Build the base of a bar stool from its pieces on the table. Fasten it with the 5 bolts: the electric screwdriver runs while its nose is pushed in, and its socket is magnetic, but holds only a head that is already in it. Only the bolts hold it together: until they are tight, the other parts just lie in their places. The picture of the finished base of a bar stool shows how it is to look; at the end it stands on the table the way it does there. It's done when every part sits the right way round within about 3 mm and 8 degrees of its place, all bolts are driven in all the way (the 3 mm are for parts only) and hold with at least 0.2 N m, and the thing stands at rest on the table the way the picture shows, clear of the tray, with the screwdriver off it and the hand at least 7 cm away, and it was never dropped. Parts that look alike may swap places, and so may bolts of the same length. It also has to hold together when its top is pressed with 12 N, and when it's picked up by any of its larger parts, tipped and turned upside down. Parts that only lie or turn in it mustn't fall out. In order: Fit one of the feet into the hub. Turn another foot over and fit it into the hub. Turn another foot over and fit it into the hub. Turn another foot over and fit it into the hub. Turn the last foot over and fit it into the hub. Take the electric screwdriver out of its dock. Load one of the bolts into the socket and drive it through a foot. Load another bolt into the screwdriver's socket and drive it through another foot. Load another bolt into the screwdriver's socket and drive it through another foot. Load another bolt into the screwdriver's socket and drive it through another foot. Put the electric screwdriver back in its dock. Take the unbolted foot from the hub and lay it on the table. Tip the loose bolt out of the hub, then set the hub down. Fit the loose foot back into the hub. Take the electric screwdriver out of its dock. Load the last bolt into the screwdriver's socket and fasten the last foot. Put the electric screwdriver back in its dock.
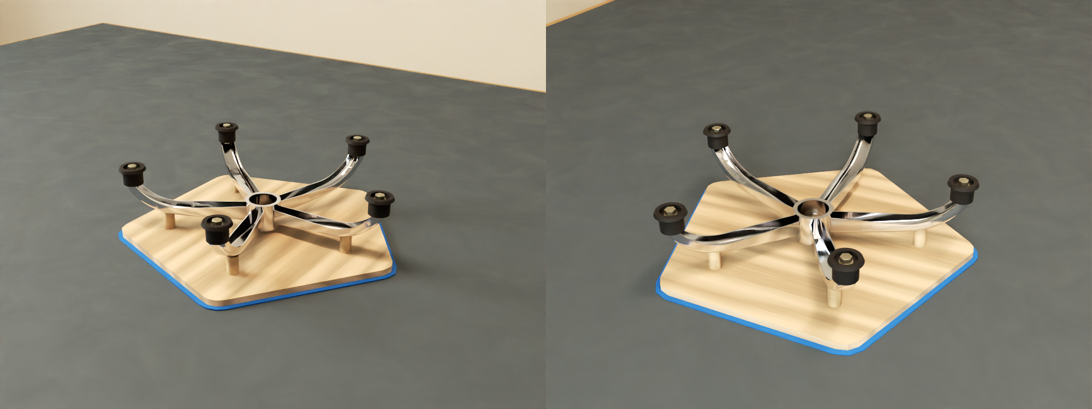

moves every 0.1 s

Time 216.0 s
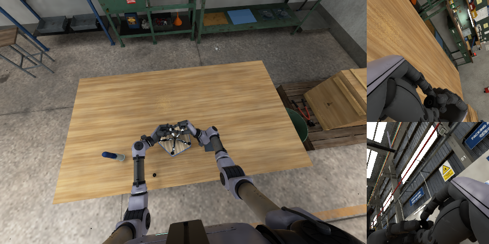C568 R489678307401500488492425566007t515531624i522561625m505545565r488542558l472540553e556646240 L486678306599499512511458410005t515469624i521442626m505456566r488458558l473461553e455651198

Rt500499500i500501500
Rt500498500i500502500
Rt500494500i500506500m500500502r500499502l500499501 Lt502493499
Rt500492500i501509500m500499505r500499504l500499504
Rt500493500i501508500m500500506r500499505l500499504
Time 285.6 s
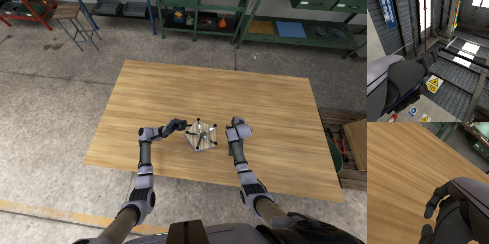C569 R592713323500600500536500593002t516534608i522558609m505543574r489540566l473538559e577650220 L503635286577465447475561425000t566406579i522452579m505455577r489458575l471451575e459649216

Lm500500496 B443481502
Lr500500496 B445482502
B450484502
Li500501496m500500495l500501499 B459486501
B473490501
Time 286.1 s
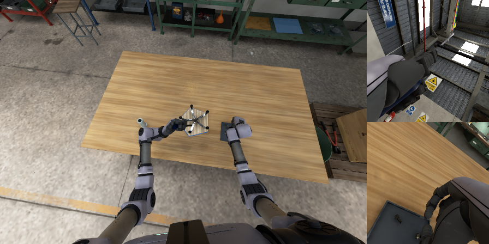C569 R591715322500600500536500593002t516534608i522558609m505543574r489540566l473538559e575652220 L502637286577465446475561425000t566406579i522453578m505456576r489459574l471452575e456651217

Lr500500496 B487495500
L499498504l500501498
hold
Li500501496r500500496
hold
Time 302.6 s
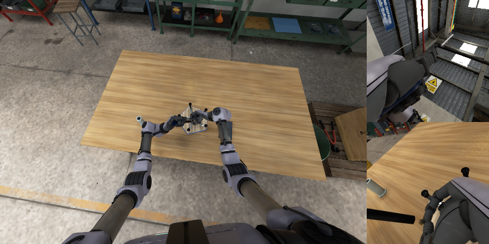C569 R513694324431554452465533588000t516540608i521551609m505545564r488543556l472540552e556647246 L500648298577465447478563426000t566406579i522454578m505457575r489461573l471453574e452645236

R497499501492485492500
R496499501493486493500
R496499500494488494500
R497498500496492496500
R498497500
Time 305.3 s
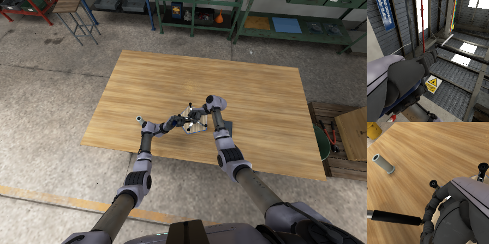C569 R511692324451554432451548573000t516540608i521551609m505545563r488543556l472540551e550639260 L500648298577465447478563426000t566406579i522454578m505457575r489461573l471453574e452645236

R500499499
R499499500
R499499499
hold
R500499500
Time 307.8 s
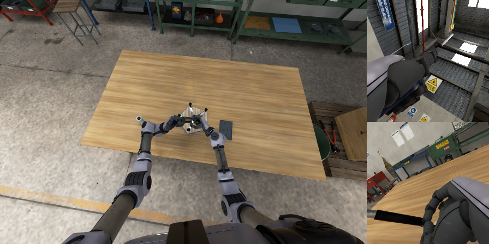C569 R510692324410540518517496598000t515540608i521551610m505544567r488542559l473539553e553653213 L500648298578465447478563426000t566406579i522454577m505457575r489461573l471453574e452645236

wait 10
Rt502503499
hold
hold
hold
hold
hold
hold
hold
hold
hold
R499500501
R500501501
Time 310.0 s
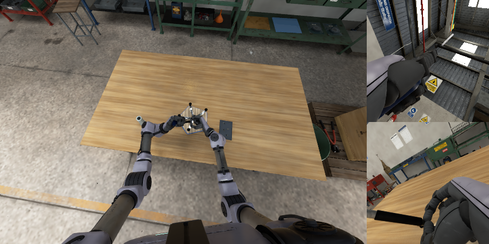C569 R510691324410540519518496598000t515540608i521551610m505544567r488542559l473539553e553653212 L500648298578465447478563426000t566406579i522454577m505457575r489461573l471453574e452645236

R502502502
R504503503
R506504503
R507503503 Ll500501499
R506502502
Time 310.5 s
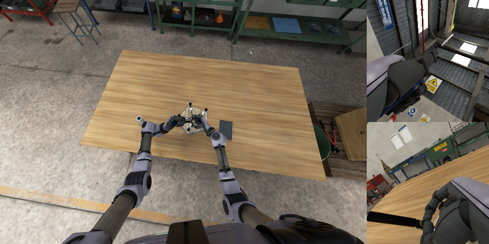C569 R513693325410540518518496598000t515540608i521551610m505544567r488542559l473539553e555653214 L500648298577465447478563426000t566406579i522454577m505457575r489461573l471454574e452645236

R503501501t502504498
Ll500501498
hold
hold
Lr500499496
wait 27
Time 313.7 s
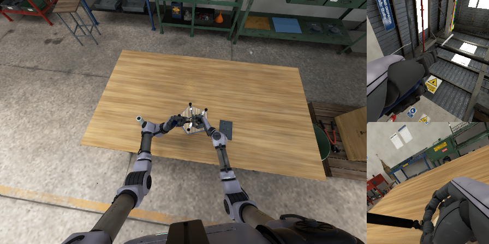C569 R513693326410540518518496598000t516540608i521551610m505544567r488542559l473539553e556653214 L500648298577465447478563426000t566406579i522454577m505458575r489461573l472455574e452645236

R500500501498498499500
R500500501496494497500
R499500502494490495500
R499500502492487494500
R499499502491486493500
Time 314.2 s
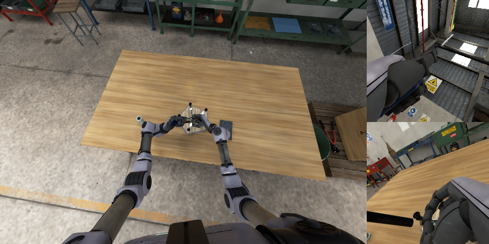C569 R513694325412546503505504600000t516540608i521551610m505544567r488542559l473539553e557653220 L500648298577465447478563426000t566406579i522454577m505458575r489461573l472455574e452645236

R499499502490486493500
R498499502490486493500
R498500502490486492500
R499500502491486492500
R499500502491485493500
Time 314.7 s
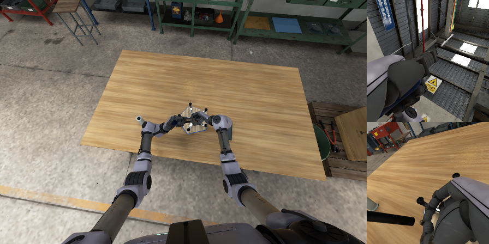C569 R513694325423556469480524595000t516540608i521551610m505544567r488542559l473539553e557651234 L500648298577465447478563426000t566406579i522454577m505458575r489461573l472455574e452645236

R499500502490485493500
R498499502490486492500
R497499502491486492500
R496500502491485493500
R497500501491486493500i500496497
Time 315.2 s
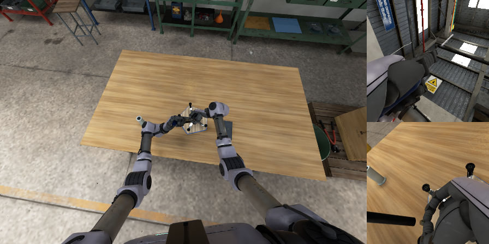C569 R512694324442557441461543581000t516540608i521551610m505544567r488542559l473539553e553644251 L500648298577465447478563426000t566406579i522454577m505458575r489461573l472455574e452645236

R497499501491488493500
R497498500494491495500
R497497499
R499498499
R500499499
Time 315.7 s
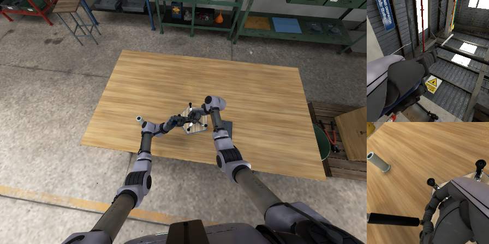C569 R511693324452555432455551573000t516540608i521551610m505544567r488542559l473539553e549639259 L500648298577465447478563426000t566406579i522454577m505458575r489461573l472455574e452645236

hold
hold
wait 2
Rt501504498
hold
hold
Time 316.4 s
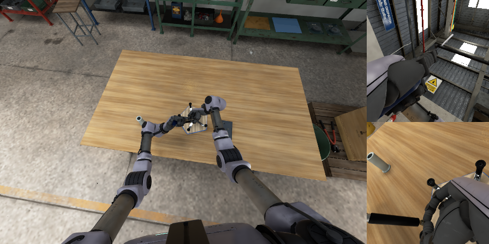C569 R511693324452555432455551573000t516540608i521551610m505544567r488542559l473539553e549639259 L500648298577465447478563426000t566406579i522454577m505458575r489461573l472455574e452645236

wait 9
R499499500i500496498
R499498499
R499498499
hold
R499499500
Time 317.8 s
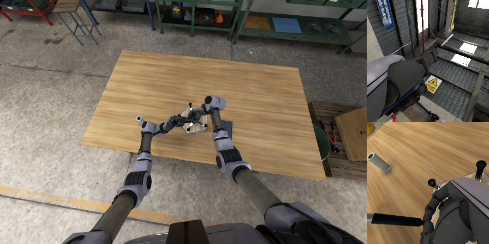C569 R511692323452555432455551574000t516540608i521551610m505544567r488542559l473539553e549640259 L500648298577465447478563426000t566406579i522454577m505458575r489461573l472455574e452645236

R499499499
hold
R499500499
hold
hold
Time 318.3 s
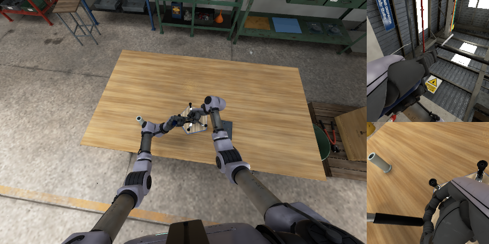C569 R511692323452555432455551573000t516540608i521551610m505544567r488542559l473539553e548640258 L500648298578465447478563426000t566406579i522454577m505458575r489461573l472455574e452645236

R500499500
R501499501
R500499501
R500499501500501500500
R500500500503505502500
R501500499506510505500
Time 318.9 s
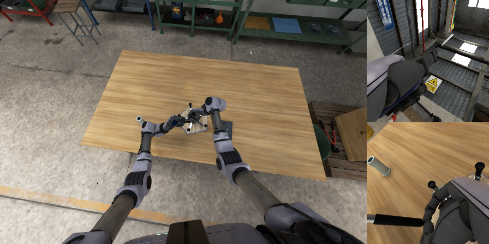C569 R511692324447556436458548577000t515540608i521551610m505544567r488542559l473539553e549641257 L500648299578465447478563426000t566406579i522454577m505458575r489461573l472455574e452645236

R502501497508513506500
R502500498508514506500
R501500499508514506500
R501500499508514507500
R501500498508514507500
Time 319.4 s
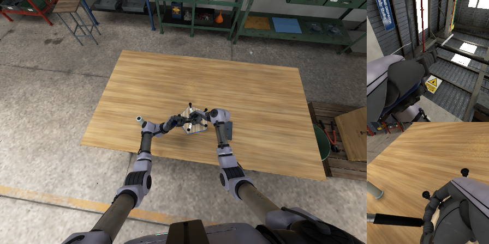C569 R511692324428557461475531592000t515540608i521551610m505544567r488542559l473539553e553649241 L500648299577465447478563426000t566406579i522454577m505458575r489461573l472455574e452645236

R501501498508514506500
R499501499508514506500
R499501499508515507500
R500501498508514507500
R501501497509514506500
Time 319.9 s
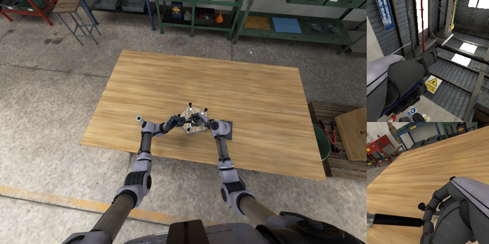C569 R510692324415552489496516599000t515540608i521551610m505544567r488542559l473539553e554652226 L500648298577465447478563426000t566406579i522454577m505458575r489461573l472455574e452645236

R500500498509514506500
R500501498508514506500
R500501499508514506500
R499500499508514506500
R499500499505509504500
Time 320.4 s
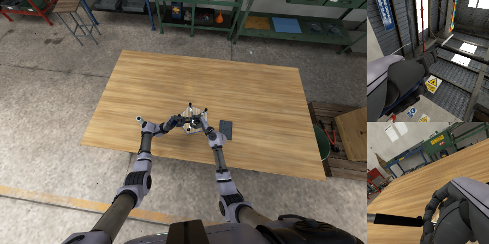C569 R510692324411542518520502598000t515540608i521551610m505544567r488542559l473539553e551653213 L500648298577465447478563426000t566406579i522454577m505458575r489461573l472455574e452645236

R499499500
hold
R499499501
hold
hold
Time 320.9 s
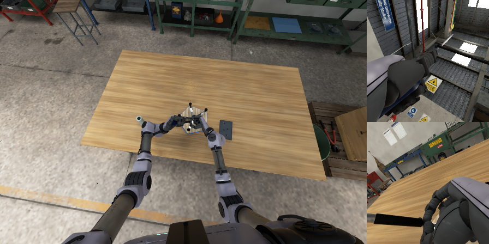C569 R510692324411542519521502598000t515540608i521551610m505544567r488542559l473539553e550653212 L500648299578466447478563426000t566406579i522454577m505458575r489461573l472455574e452645236

hold
hold
hold
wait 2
Rt502504497 L500499500500501499500
Li500500496
